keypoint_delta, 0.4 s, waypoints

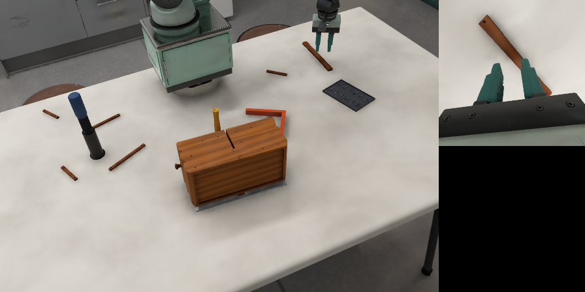R 321 865 1361, 0 100 0, -98 -1 18, 31. Camera 920, -5 70 71, 100 8 0

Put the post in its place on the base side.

R498529483500499524502500475
